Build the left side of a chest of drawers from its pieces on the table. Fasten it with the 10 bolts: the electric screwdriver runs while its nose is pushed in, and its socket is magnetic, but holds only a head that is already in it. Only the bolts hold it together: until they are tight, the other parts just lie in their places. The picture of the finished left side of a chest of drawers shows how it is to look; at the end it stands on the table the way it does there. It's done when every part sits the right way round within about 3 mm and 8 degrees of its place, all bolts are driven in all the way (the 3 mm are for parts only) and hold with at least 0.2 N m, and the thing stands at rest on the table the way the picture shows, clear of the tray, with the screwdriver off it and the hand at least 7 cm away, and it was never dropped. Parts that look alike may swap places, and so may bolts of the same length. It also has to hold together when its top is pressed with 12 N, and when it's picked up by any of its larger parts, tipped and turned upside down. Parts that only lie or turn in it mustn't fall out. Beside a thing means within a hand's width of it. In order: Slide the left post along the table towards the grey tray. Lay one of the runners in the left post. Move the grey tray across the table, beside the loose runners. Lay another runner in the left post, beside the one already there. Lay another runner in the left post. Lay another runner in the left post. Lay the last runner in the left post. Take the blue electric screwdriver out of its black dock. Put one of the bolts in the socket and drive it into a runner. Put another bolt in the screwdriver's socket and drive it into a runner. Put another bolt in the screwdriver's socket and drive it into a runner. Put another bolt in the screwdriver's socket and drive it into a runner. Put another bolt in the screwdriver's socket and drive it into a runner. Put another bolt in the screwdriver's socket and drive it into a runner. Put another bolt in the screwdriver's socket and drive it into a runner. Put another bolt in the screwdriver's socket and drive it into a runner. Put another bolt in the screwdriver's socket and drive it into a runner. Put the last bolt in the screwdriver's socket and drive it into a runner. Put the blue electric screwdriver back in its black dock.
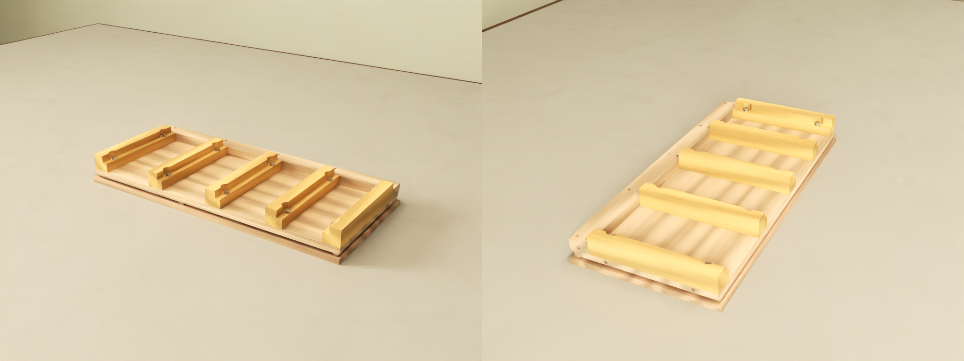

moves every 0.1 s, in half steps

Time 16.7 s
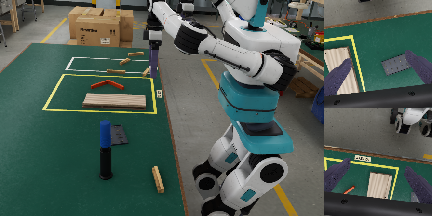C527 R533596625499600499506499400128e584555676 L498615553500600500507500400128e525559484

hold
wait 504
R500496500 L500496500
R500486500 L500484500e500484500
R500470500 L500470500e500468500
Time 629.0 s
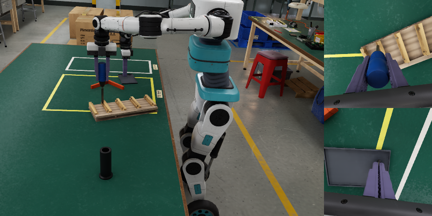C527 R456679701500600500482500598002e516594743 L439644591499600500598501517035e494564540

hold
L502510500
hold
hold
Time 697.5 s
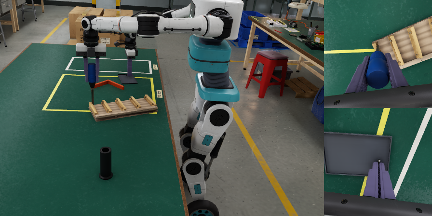C527 R464679704501600501480500598002e521595747 L428644586499600500598501517035e491565546

R498482498 L502498498
R498466490496494502500 L506498500498500502500
R496454480492490504500 L512500502494500508500
R496460464486482506500 L520502506490500516500
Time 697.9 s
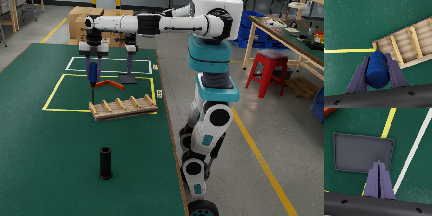C527 R463671700498600496475503597002e522593749 L430644587493600498598507517035e492564543

R496474448480476506500 L528504510488500522500
R494482438478472508500 L532508512486500526500
R494484436476470510500 L534510514484500526500e506478490
R494486438476472510500 L532512512486500524500
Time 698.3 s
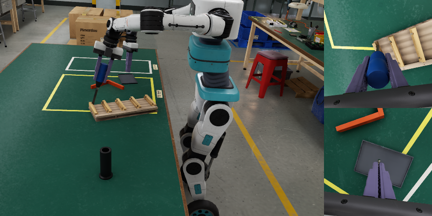C527 R462667687494598479454516587002e522593749 L437645590471595487594531515035e495559538

R492486438478472510500 L526514512488498522500
R492486438478472512500 L518508508492498514500
R492486438478474514500 L510500502496500506500
R492486440478474516500 L506490500
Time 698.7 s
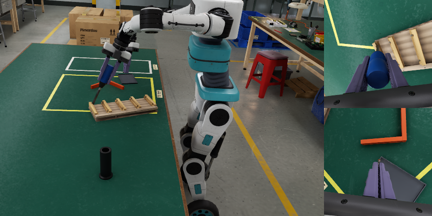C527 R460664674491592462435524572002e522595748 L440646592461590483590542513035e494558538

R494486440478474516500 L506478502
R494484438478474518500 L506474504
R494484438480476518500 L506476506
R494484440480476520500 L510470510502506498500
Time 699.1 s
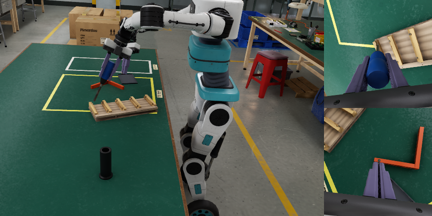C527 R458660660488583446419523554002e522598746 L442641592462591483590540513035e495556538

R494484440478476522500 L514462516508512492500
R496484442478478522500 L512460520512518488500
R494482442480480522500 L510462522516524484500
R492482442480480524500 L510462522518526484500
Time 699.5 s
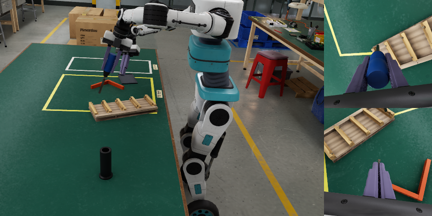C527 R456657647485571431408515536002e522602743 L444633597470595498595530502035e498553533

R492482444480480524500 L510462522518524484500
R496484446482482524500 L510464522516524486500
R496484452482484522500 L510466522518526486500
R498488464486488516500 L510466520520526486500
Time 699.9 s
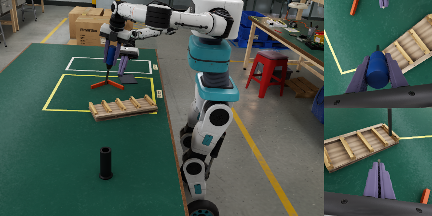C527 R455653636484559420402503521002e522608739 L447625602483597516597520487035e500553529

R500494476492492510500 L508464520520526488500
R500496488496496506500 L508462522520526490500
R500498496 L510460524520524490500
L512462524520524490500
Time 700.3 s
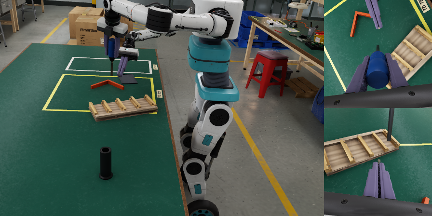C527 R455653634484556419402500519002e522610737 L449617607496594533594515471035e501555527

L512466524522526490500
L510478524518522490500
L508492524514516492500
L506502518508508496500
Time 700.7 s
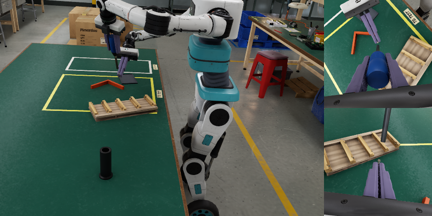C527 R455653634484556419402500519002e522610737 L451613612508589544590513459035e499558529

L504508510
L502506506
L500502502
hold
hold
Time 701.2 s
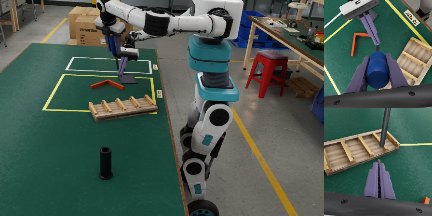C527 R455653633484556419402500519002e522610737 L452614613508589545590513458035e499559530

hold
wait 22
L502500502
L502504504
L502510506e500498502
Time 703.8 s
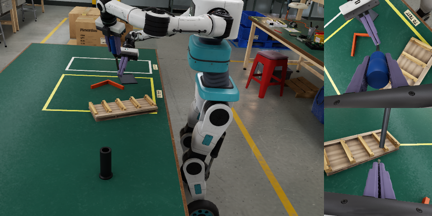C527 R455653633484556419402500519002e522610737 L452615614508589545590513459035e499560530

Re494494504 L502516510
L502516512
L504516508
L502516506
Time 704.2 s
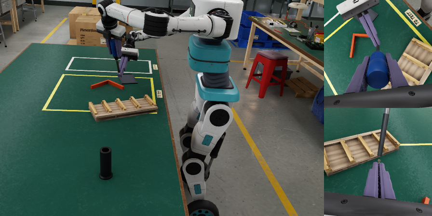C527 R455653634484556419402500519002e521609738 L452619616508589545590513459035e498560531

L500510506
R500498500 L502508504
L502504502
L500502500
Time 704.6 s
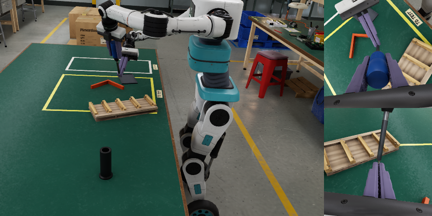C527 R455652633484556419402500519002e521609738 L452621617508589545590513459035e498561531

L500502500
L500502502500496498500
L500502502500482492500
L502502502498470484500
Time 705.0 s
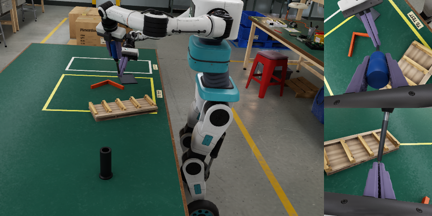C527 R455653634484556419402500519002e521609738 L452622617508589545594509467035e498561531

L502502500496462482500
L502502500496458480500
L502502500496450476500
L502502500494444472500
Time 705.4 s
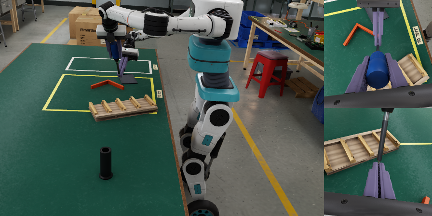C527 R455653634484557419402500519002e521609738 L453622617507589545600491502035e498560531

L502504502494440470500
L502504504494436468500
L502502504494436468500e500482504
L502502502494436468500
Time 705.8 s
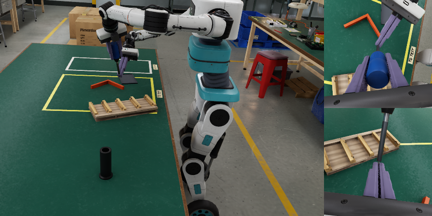C527 R455653634484556419402500519001e521609738 L453622617507589545582469548035e499557531

L502500502494440470500
L502502502496464482500
L502502500500510506500
L500502500504544522500
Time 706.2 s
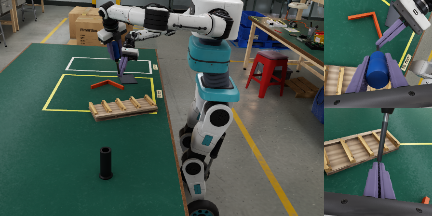C527 R455653634484556419402500519002e521609738 L453622617507589545574465557035e499556531

L500502500504556526500
L500502502504546522500
L500502502502524512500
hold
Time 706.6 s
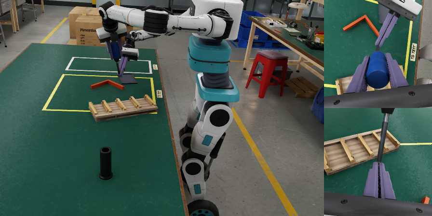C527 R455653634484556419402500519002e521609738 L453622617507589545590475535035e498558531

hold
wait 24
R500498500498500500514
R500498500498500500507
hold
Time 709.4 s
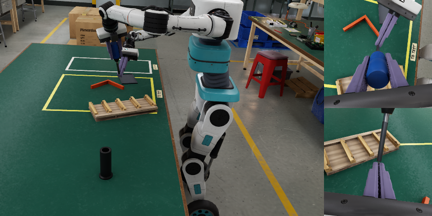C527 R455653634484556419402500519002e521609738 L453622617507589545590475535035e498558531

hold
R502502500
hold
L500496500
R502498506 L500488496
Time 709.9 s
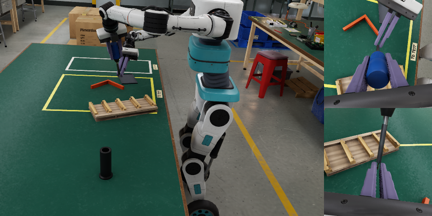C527 R455652633484556418402500519008e521609738 L453623617507589544590475535035e498558531

R502494514502500500503 L498480488
R504484532504506498500 L490480462494504502500
R502470548504514496508 L480488436486508506500
R496462558508522494500 L474502416478510508500e508480492
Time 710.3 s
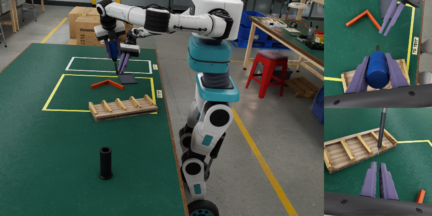C527 R456648640481558421403501524016e524605743 L451620609507592540592479533035e500556529

R492460564510528492503 L469514404474512510500
R492460566510530492500 L465518400472514510500
R492462566510530492505 L463518398472516508500
R492462566510530492500 L465518396472516508500
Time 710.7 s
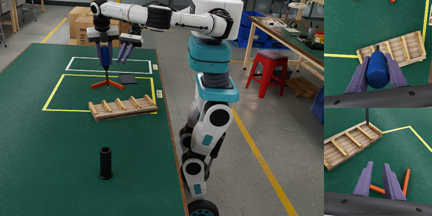C527 R454640655468565431411504545024e529595753 L443624587504598520596491526035e501554528

R494462568510532492500 L469522398472514508500
R494460570510532492500 L476528414476512506500e502496498
R492460570508532494504 L482536436482508504500
R490460568508534496500 L490530466490504502500
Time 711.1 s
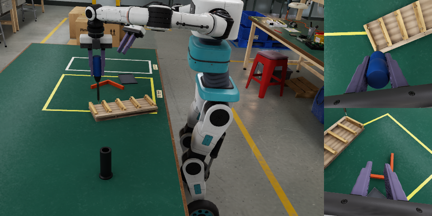C527 R453631670456571445425504566028e535587759 L437630568500600502598500518035e501554528

R490460568508534496500 L500520488496502500500
R492460568506534496500 L500508498
R494464568506532496500 L500502502
R496466562506530498500
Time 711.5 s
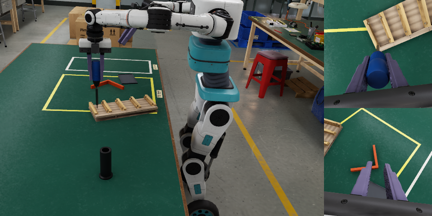C527 R452622685446575462444502583028e540581763 L437633567500600500599500517035e501555528

R496470554506526498505
R498476538504520498500
R498484524502512500500
R500494512
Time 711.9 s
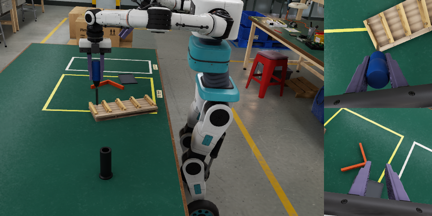C527 R451617694442577473458500591033e542578764 L437634567500600500599500517035e501555528

R500498504500502500497
hold
hold
R500500500500500500507
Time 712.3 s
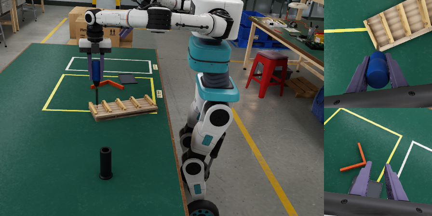C527 R451616694441577473459500591030e542577764 L437633567500600500599500517035e501555528

hold
hold
hold
hold
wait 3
